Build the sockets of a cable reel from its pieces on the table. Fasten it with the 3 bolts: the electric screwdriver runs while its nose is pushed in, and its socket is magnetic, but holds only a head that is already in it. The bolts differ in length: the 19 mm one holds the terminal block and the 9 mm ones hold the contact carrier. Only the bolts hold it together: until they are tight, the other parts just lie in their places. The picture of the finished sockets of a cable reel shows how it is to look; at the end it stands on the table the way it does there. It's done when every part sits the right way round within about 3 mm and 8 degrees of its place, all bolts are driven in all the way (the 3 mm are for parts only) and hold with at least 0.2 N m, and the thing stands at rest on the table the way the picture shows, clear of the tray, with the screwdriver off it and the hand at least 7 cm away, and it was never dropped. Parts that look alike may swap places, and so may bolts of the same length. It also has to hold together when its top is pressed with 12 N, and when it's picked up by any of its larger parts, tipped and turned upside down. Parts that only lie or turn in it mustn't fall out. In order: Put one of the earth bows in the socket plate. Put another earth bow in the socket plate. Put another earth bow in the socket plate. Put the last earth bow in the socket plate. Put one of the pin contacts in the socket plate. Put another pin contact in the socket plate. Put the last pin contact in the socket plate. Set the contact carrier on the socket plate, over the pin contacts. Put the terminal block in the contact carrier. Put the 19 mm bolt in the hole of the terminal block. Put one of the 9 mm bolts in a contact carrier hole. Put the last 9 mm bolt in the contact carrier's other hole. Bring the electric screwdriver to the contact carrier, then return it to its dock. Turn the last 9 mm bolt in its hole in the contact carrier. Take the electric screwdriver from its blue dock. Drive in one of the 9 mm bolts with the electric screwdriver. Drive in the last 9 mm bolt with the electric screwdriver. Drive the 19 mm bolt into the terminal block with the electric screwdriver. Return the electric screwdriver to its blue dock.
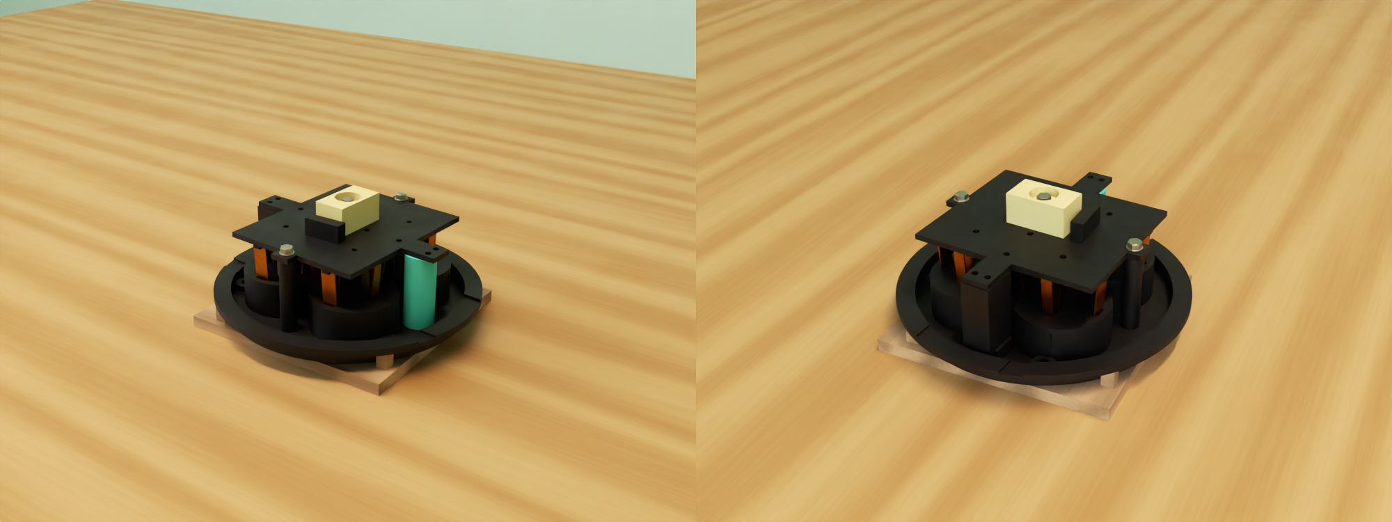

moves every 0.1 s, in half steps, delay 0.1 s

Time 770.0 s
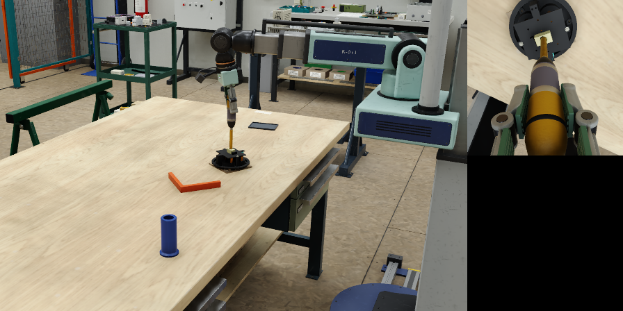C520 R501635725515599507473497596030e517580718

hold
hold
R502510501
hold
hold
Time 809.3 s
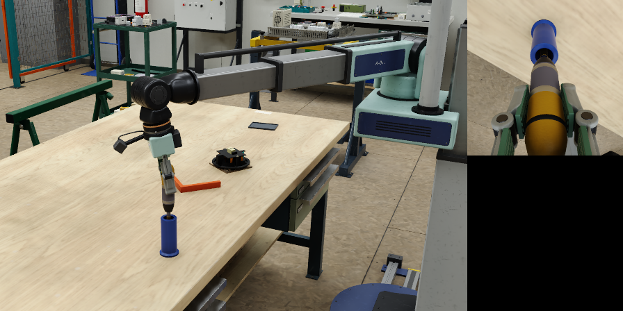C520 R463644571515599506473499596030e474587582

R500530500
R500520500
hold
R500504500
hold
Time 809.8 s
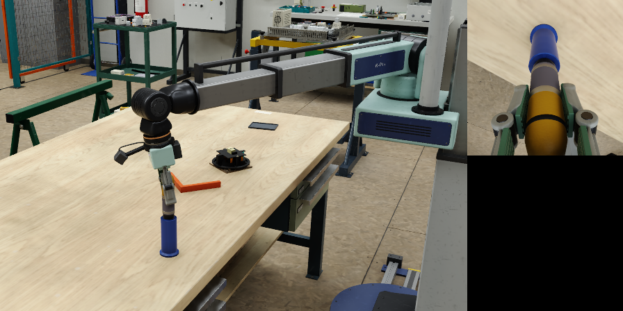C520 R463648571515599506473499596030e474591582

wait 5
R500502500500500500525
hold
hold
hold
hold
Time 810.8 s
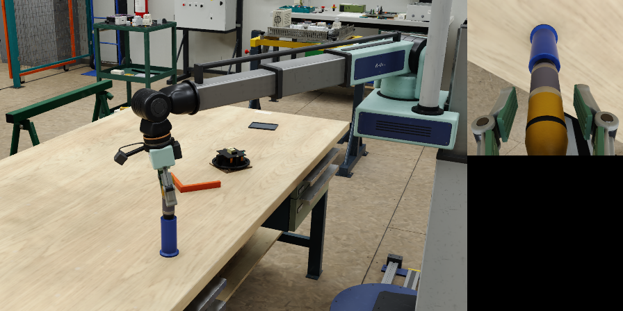C520 R463648571515599506473499596056e474591582

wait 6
R502496501
R502486501
R502470501
R500446500
R500426500
R500414500
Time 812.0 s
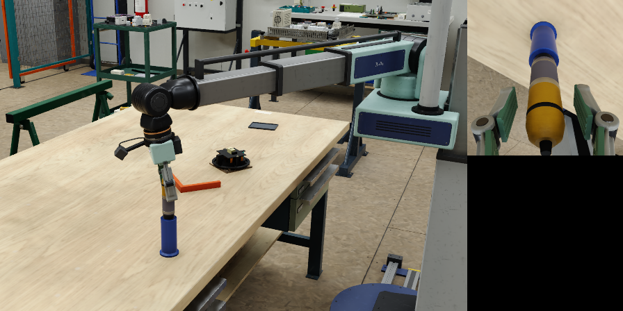C520 R463643571515599506473499596056e474584582

R500418500
R500434500
R500454500
R500476500
hold
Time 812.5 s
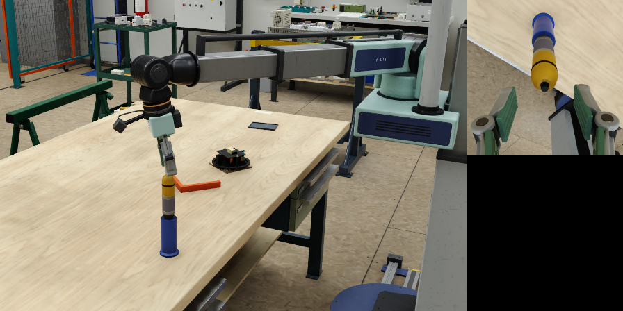C520 R463628571515599506473499596055e474573582

R500498500
hold
hold
hold
hold
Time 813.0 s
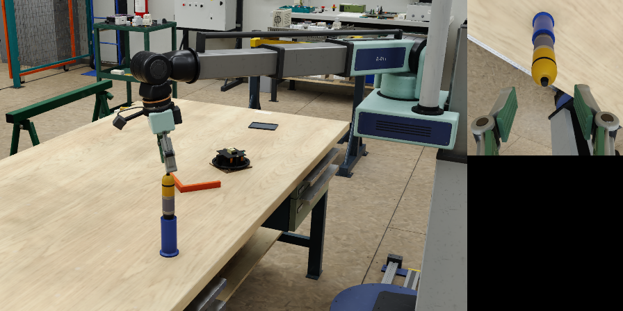C520 R463627571515599506473499596055e474572582

hold
hold
hold
hold
hold
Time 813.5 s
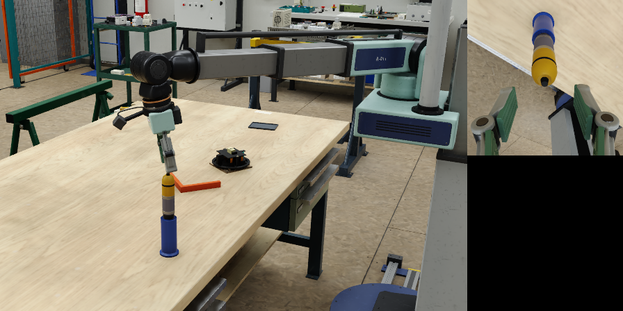C520 R463627571515599506473499596055e474572582

done
